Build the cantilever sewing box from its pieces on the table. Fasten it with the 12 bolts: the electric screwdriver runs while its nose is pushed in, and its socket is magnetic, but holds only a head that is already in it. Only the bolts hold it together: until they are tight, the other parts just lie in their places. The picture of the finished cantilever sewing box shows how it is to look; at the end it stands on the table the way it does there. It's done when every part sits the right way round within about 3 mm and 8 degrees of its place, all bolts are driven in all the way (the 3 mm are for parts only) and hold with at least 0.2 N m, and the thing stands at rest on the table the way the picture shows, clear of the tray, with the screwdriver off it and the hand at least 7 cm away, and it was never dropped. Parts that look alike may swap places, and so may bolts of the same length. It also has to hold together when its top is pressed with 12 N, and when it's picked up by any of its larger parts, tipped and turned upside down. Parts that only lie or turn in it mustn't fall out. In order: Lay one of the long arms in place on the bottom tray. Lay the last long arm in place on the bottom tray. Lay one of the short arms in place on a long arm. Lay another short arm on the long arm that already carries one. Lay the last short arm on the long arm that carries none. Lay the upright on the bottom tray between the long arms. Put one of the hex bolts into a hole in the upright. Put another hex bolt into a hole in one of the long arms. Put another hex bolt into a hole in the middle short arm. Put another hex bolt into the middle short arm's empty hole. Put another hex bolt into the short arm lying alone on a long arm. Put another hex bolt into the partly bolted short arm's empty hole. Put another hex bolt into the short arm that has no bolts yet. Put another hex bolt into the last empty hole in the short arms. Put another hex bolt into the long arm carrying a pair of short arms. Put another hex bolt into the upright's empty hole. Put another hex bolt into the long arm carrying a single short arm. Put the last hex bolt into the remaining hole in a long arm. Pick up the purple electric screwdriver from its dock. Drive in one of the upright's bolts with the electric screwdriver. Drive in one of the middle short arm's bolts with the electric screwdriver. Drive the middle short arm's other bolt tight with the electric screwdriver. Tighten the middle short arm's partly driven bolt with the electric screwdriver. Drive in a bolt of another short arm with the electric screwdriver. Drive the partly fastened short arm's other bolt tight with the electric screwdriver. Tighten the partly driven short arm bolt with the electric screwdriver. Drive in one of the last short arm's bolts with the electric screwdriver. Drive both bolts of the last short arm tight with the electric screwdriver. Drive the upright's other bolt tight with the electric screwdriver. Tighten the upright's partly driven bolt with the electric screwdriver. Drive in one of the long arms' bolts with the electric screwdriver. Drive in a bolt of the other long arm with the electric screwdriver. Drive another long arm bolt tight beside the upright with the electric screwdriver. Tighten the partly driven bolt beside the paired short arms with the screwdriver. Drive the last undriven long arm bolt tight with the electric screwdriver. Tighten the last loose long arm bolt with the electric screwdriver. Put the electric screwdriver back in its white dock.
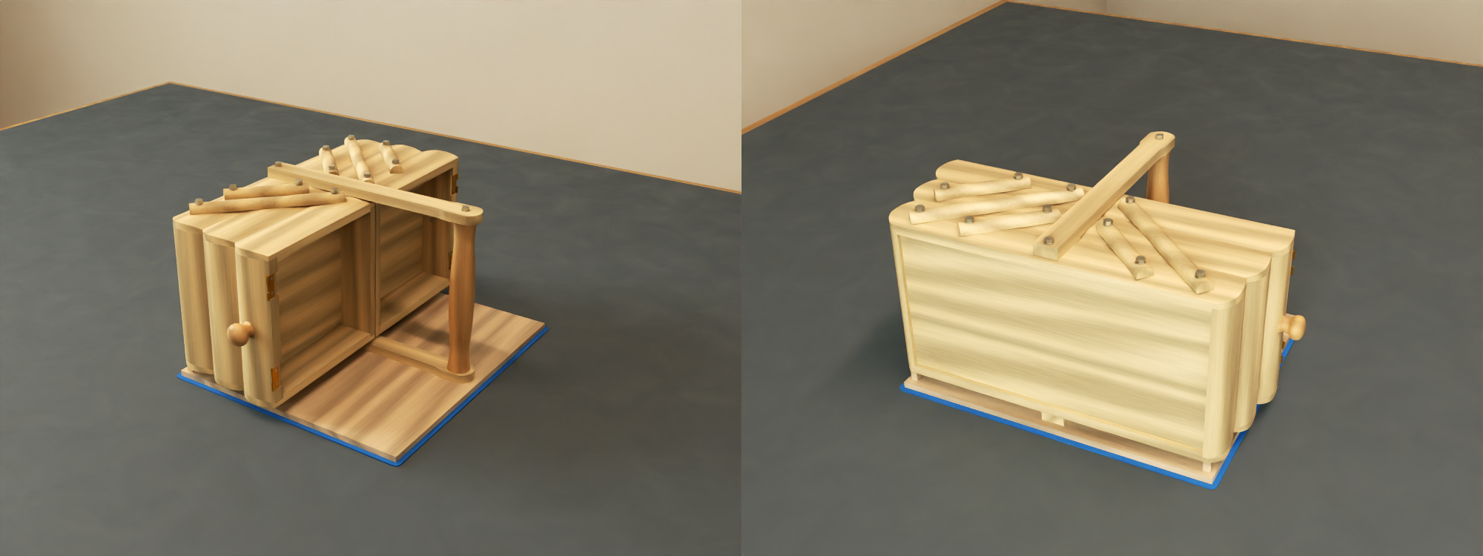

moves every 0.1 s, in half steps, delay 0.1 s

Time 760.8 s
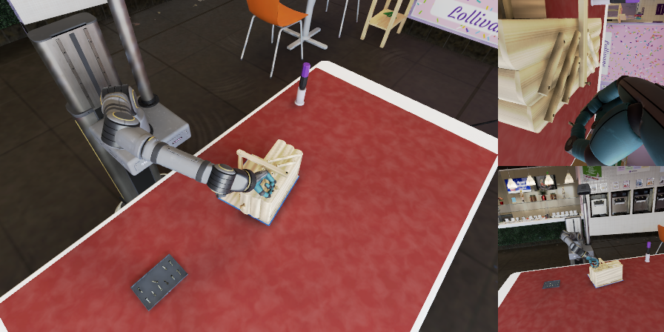C552 R526691374562574474539500592000t515534590i516545591m505536557e419644393

hold
hold
hold
hold
hold
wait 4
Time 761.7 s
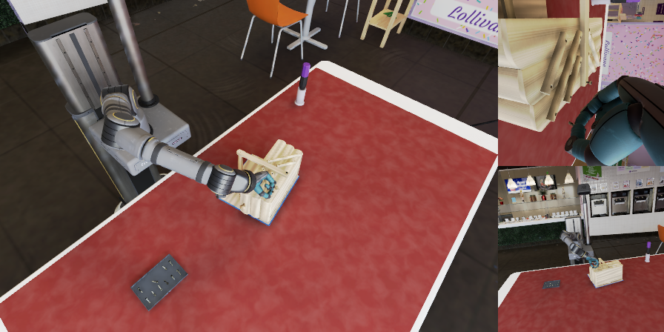C552 R526691374561575474539500592000t515534590i516545591m505536557e419644393

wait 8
R500500502497500493500
R498502501495500486500
R497502503493500484500
R498502501492500482500
R499504504492500482500
R497504503494500482500
